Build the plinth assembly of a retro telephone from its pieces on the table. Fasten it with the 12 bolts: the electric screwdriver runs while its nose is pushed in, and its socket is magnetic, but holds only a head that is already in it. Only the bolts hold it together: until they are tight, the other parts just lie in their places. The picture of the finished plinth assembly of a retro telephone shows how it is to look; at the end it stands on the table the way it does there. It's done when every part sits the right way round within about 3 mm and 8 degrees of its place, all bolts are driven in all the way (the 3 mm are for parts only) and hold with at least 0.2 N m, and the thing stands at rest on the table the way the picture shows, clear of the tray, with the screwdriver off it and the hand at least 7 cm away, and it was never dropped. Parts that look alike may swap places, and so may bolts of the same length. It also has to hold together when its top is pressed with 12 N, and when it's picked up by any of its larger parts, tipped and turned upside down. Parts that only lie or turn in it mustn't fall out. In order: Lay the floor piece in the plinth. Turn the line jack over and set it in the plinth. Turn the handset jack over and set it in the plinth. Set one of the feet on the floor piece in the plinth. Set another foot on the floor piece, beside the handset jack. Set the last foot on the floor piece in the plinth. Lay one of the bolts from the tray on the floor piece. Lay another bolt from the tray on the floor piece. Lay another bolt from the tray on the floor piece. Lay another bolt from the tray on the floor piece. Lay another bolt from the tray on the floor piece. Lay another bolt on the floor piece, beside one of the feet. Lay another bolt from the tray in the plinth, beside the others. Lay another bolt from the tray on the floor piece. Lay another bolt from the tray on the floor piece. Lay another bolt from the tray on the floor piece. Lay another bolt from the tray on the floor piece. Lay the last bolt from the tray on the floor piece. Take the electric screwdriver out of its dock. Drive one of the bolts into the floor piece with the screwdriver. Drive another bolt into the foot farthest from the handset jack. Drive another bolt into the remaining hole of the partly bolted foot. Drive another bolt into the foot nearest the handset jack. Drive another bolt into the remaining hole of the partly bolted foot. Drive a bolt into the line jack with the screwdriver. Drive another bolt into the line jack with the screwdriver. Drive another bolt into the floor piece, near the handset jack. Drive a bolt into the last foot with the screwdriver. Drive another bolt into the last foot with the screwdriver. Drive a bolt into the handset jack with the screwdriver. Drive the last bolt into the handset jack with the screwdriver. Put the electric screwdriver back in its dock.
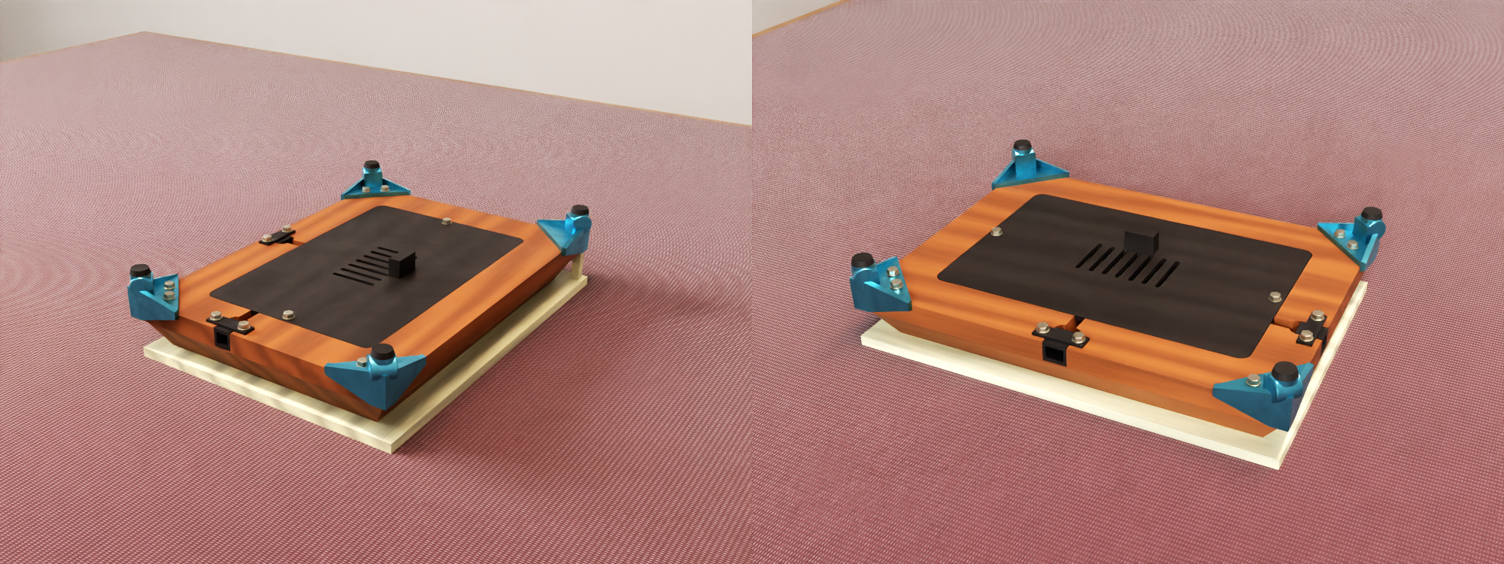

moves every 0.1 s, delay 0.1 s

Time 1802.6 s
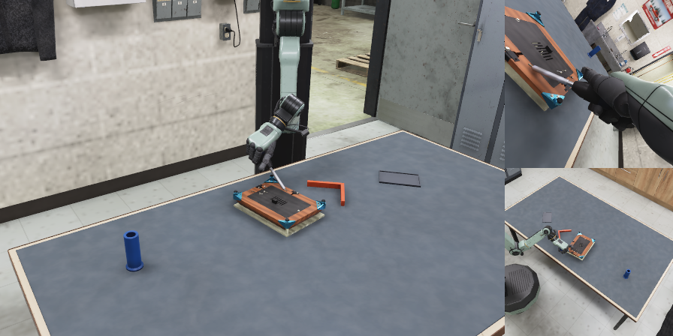C525 R505681642467595500439479424000t580615594i528539589m507536573r484535563e540674743

hold
hold
hold
hold
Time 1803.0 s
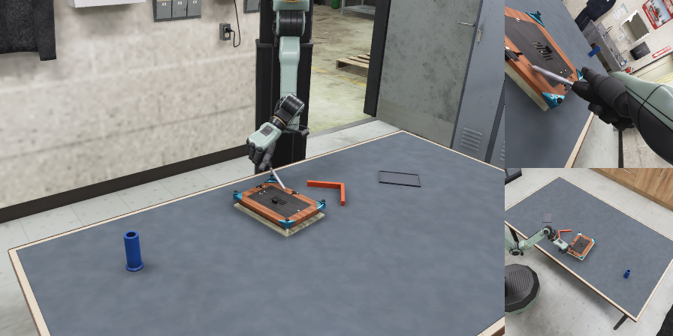C525 R505681642467595500439479424000t580615594i528539589m507536573r484535563e540674743

hold
hold
hold
hold
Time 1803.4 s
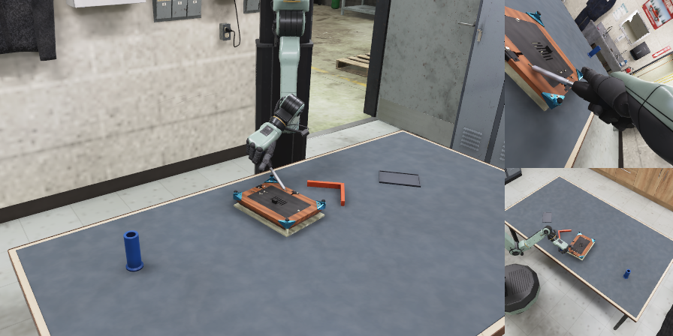C525 R505681642467595500439479424000t580615594i528539589m507536573r484535563e540674743

hold
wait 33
R502499498
R505499494
R506500492
